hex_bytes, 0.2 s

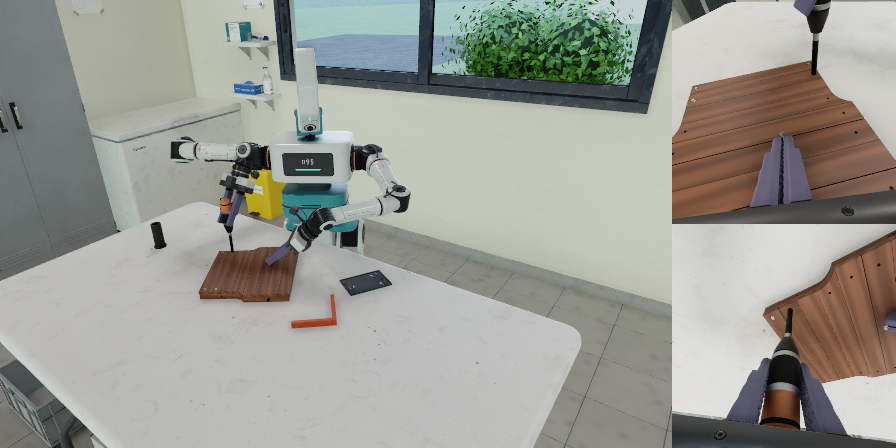R -423 715 1531, -33 84 -43, 79 0 -62, 36. L -265 828 1441, -77 63 11, 14 0 99, 2. Base. Camera 875, -2 44 90, 100 4 0

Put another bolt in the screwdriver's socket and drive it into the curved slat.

79180D74F7F57FC7F6FFF800800800800800800FFF800800800
